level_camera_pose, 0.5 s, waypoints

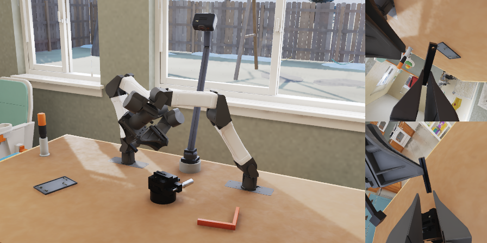R -161 516 1489, -37 32 -87, -63 60 49, 24. L -194 504 1440, -64 61 48, -36 32 -88, 10. Camera 728, 1 28 96, 100 -2 0
R460629622463532413437560549024 L451626610436561548464532412010

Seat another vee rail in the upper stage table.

R460628624462533414437560550024 L451626610437560549464532413001
